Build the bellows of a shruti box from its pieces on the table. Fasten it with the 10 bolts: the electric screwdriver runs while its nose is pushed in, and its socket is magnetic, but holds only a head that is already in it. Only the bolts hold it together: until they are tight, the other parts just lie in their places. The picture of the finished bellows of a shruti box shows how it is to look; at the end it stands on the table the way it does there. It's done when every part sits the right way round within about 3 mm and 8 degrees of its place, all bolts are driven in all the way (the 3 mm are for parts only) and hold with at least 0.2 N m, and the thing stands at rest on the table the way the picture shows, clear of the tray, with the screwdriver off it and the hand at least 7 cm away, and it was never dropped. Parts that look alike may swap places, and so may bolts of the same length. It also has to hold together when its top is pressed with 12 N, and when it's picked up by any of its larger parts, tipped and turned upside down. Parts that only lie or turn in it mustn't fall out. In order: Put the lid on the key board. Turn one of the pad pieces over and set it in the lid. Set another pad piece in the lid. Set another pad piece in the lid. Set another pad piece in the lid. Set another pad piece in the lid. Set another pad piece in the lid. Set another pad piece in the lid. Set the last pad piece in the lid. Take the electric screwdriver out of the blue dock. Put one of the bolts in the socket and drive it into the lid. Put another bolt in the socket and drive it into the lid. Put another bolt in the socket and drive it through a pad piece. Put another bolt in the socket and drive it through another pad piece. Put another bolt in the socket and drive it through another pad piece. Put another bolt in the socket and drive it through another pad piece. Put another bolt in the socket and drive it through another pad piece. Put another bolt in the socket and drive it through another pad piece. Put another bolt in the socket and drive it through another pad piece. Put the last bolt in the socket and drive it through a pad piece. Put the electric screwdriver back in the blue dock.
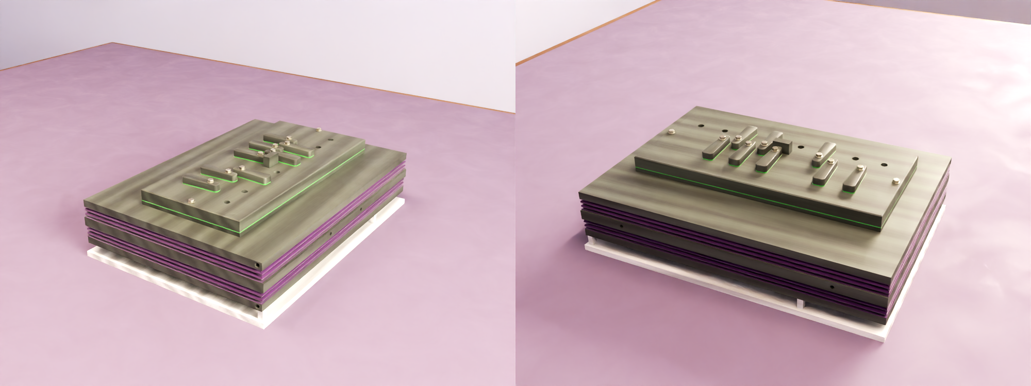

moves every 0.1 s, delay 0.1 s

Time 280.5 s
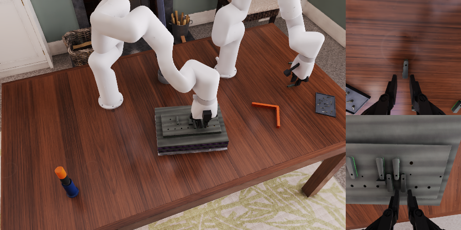C550 R529746443499600499599501513016e444640488 L661767534499600500461500592026e587636552

hold
hold
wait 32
L499502502
L498503503500501500500
L498505503
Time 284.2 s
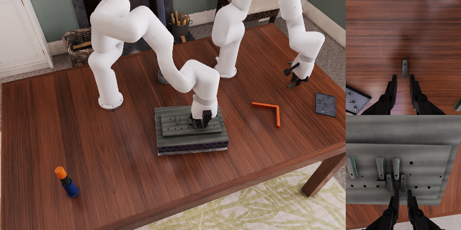C550 R529746443499600499599501513016e444640488 L661768535500600500464500593026e587636552

L500505500
L499507500
L500506500
L500505501
L500505500
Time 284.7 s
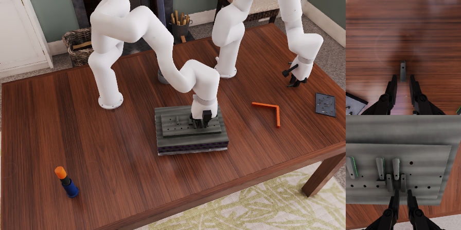C550 R529746443499600499599501513016e444640488 L660770535499600500464500593026e589637550

L500504500
L500504500
L500505500
L500500500
hold
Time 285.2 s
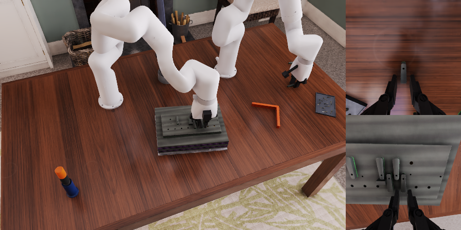C550 R529746443499600499599501513016e444640488 L661771535500600500464500593026e590637549

hold
hold
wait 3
L500499500500500500474
hold
hold
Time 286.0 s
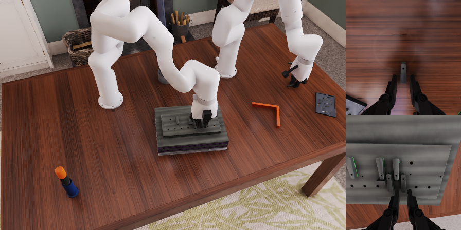C550 R529746443499600499599501513016e444640488 L661771535500600500464500593026e590637549

hold
hold
hold
hold
hold
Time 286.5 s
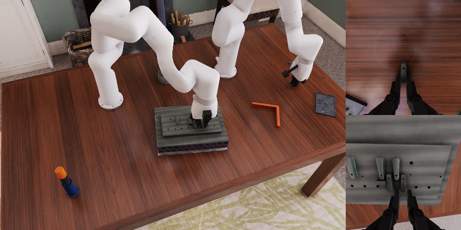C550 R529746443499600499599501513016e444640488 L661771535500600500464500593011e590637549

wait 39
R499498500 L499497500
R497496499 L498494499
R491492497 L495486496500498500500
R482489493 L489480493500496500500
R470486488 L482473489500493500500
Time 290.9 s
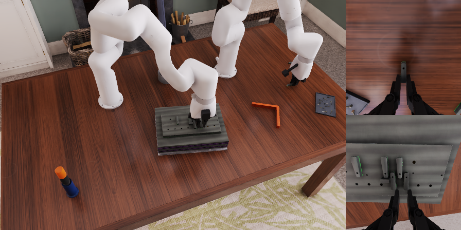C550 R526744442499600499599501513016e442639489 L659767534500600500463500593011e587636552

R460487485 L472473486500491501500
R452489482 L465473481500489500500
R448490481 L460476478500488500500
R449491480 L459479476500487501500
R450492481 L459482474500487501500
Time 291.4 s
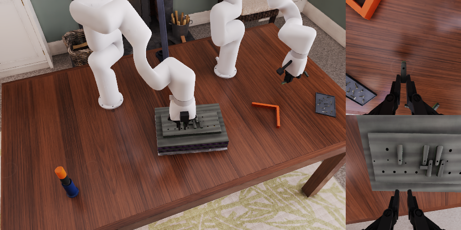C550 R506738434499600499599501513016e428635493 L645755526501600500448501585011e571634571

R449491481 L459483471500487501500
R450490482 L459484469500487501500
R451488481 L459485465500487501500
R452487481 L459488465500487501500
R452486482 L459490465500487501500
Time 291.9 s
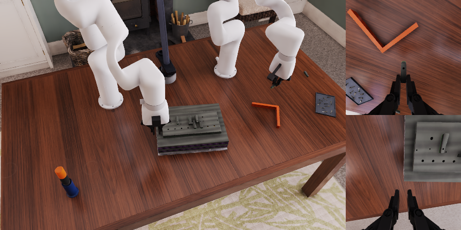C550 R480733424500600499599501513016e415633499 L624746511501600500429500571011e561636581

R453488483 L457491467500487501500
R457491484 L454492470500487501500
R466494488 L452493474499487501500
R479496492 L451493479499487501500
R490498496 L449493483500487501500
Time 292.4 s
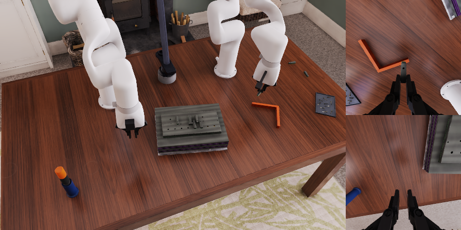C550 R457727415500600499599500513016e408634504 L599741493500600500413500550011e560637582

L448493485500487501500
R499500499 L448494484500487500500
L448495481500487500500e497498493
L449495478500486501500
L451496476500487501500
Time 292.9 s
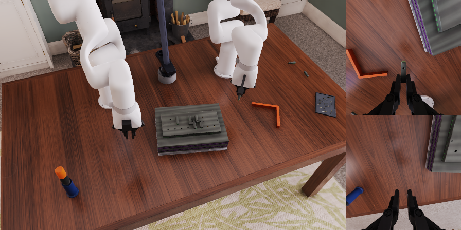C550 R455727415499600499599501513016e408634505 L572738484501600501404501528011e558637582

L450498474500487501500
L449500472500487500500
L452502473500487500500
L453504474499487501500
L456508476499487501500
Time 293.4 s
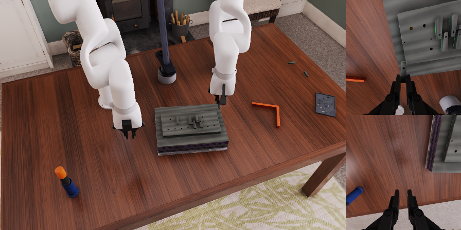C550 R456727415499600499599501513016e408634505 L547738470501600502400500504011e560634568

L460512478499489500500
L468515482500491500500
L479516487500494500500
L490514493499496500500
L496509497
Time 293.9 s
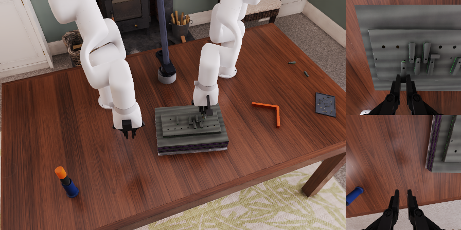C550 R456727415499600499599501513016e408634505 L531745461500600502401501488011e566635548

L499505500
hold
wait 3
L500500500
hold
hold
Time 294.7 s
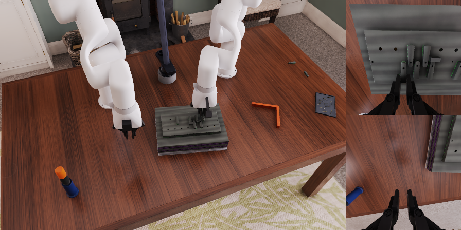C550 R456727415499600499599501513016e408634505 L530747461500600500401500487011e566635546

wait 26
L501501502501499500500
L501502502
L501504501
L500505500
L500506501
L500506500
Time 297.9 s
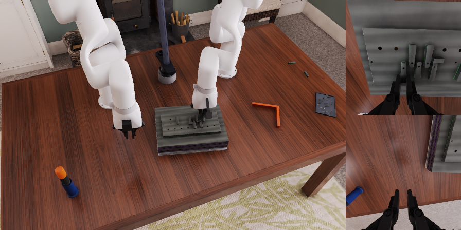C550 R456727415499600499599501513016e408634505 L530748461500600501401500486011e566635545

L500505500
L500503500
L500502500
L500503500
L500503500
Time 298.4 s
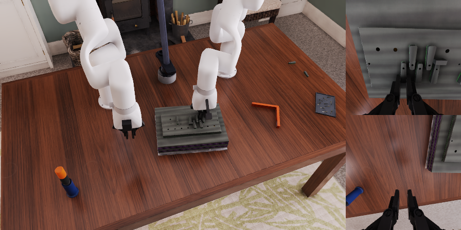C550 R456727415499600499599501513016e408634505 L530750461500600501401500486011e567636544

L500500500
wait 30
L500500500500500500514
L500500500500500500505
hold
hold
hold
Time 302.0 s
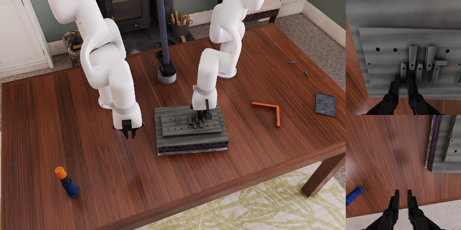C550 R456727415499600499599501513016e408634505 L530750461500600501401500486016e567636544

L500498500
L500495500
L500490500
L500488500
hold
L500497500
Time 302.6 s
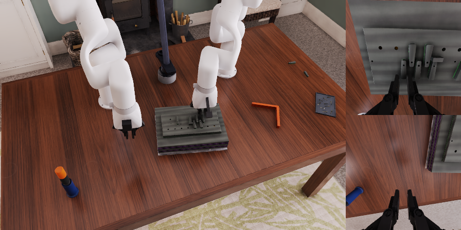C550 R456727415499600499599501513016e408634505 L530747461500600501401500486016e566635546

L500500500
hold
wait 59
L500499500
L501498500
L504495502500498500500
